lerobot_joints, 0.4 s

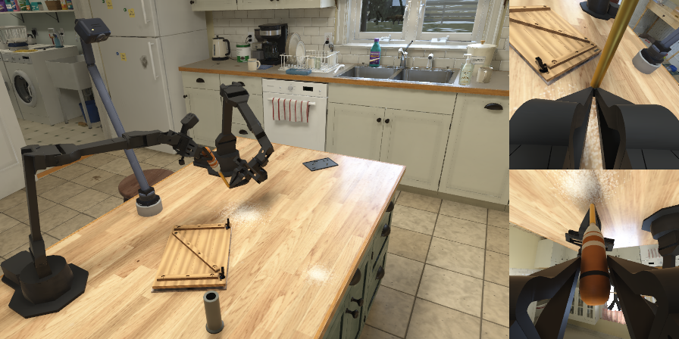R joints 68 11 84 -2 30 -1, 279 67 268, 32 75 -58, -93 35 -6, 31. L joints 28 15 108 59 73 77, 316 142 119, -41 -71 -57, -91 34 24, 2. Camera 1051 -849 784, -48 76 -44, 86 51 -5
{"right_j1.pos": 68.2, "right_j2.pos": 10.7, "right_j3.pos": 84.3, "right_j4.pos": -2.4, "right_j5.pos": 30.3, "right_j6.pos": -1.4, "right_grip.pos": 47, "left_j1.pos": 28.3, "left_j2.pos": 15.4, "left_j3.pos": 108.3, "left_j4.pos": 59.4, "left_j5.pos": 73.0, "left_j6.pos": 77.0, "left_grip.pos": 3}

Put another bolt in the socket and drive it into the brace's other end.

{"right_j1.pos": 68.3, "right_j2.pos": 10.7, "right_j3.pos": 84.3, "right_j4.pos": -2.4, "right_j5.pos": 30.2, "right_j6.pos": -1.1, "right_grip.pos": 40, "left_j1.pos": 28.3, "left_j2.pos": 15.3, "left_j3.pos": 108.3, "left_j4.pos": 59.6, "left_j5.pos": 72.8, "left_j6.pos": 64.5, "left_grip.pos": 0}
